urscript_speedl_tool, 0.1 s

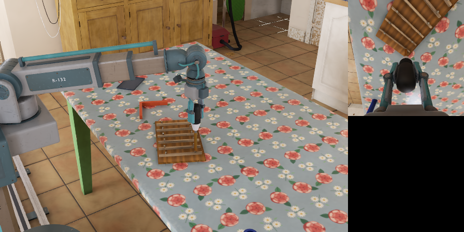R 65 739 1286, 0 100 0, 70 0 72, 36. Base. Camera 914, -1 50 87, 100 2 0

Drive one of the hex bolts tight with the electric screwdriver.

speedl(in_tool([0.000, 0.000, 0.000, 0.00, 0.00, 0.00]), a=5)
rq_move(201)
set_base([0.000, 0.000, 0.00])
